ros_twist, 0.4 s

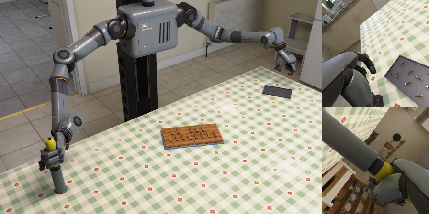R 594 -759 165, 17 -98 0, 98 17 0, 0, tips 37 58 106, 24 38 74, 6 38 74, -12 34 70. L 490 603 86, 0 0 -100, -97 -25 0, 30, tips 17 -15 108, 27 -78 109, 6 -44 75, -13 -40 67. Base. Camera 1553 -822 950, -72 42 -55, 52 86 -2

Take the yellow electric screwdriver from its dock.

right_twist: {linear: {x: 0.000, y: -0.002, z: 0.031}, angular: {x: 0.00, y: 0.00, z: 0.00}}
right_gripper: {position: 0.000}
right_thumb: {thumb_x: 0.002, thumb_y: -0.003, thumb_z: 0.001}
right_index: {index_x: 0.000, index_y: 0.006, index_z: -0.013}
right_middle: {middle_x: 0.000, middle_y: 0.006, middle_z: -0.007}
right_ring: {ring_x: -0.002, ring_y: 0.007, ring_z: -0.010}
left_twist: {linear: {x: 0.000, y: 0.000, z: 0.000}, angular: {x: 0.00, y: 0.00, z: 0.00}}
left_gripper: {position: 0.030}
left_thumb: {thumb_x: 0.000, thumb_y: 0.000, thumb_z: 0.000}
left_index: {index_x: 0.000, index_y: 0.000, index_z: 0.000}
left_middle: {middle_x: 0.000, middle_y: 0.000, middle_z: 0.000}
left_ring: {ring_x: 0.000, ring_y: 0.000, ring_z: 0.000}
cmd_vel: {linear: {x: 0.000, y: 0.000}, angular: {z: 0.000}}
